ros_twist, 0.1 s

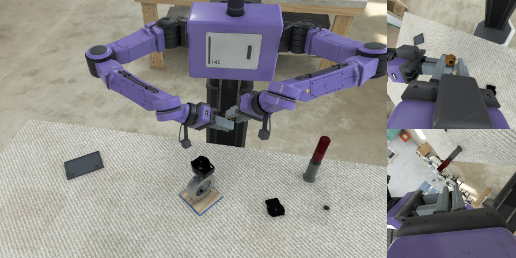R 441 1 313, -23 84 -50, -37 -55 -75, 12. L 422 19 338, -37 -55 -75, -20 84 -51, 30. Camera 1136 -5 1008, -69 -10 -72, -12 99 -3

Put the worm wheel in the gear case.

right_twist: {linear: {x: 0.000, y: 0.000, z: 0.000}, angular: {x: 0.00, y: 0.00, z: 0.00}}
right_gripper: {position: 0.000}
left_twist: {linear: {x: 0.006, y: -0.004, z: -0.012}, angular: {x: 0.00, y: 0.00, z: 0.00}}
left_gripper: {position: 0.030}
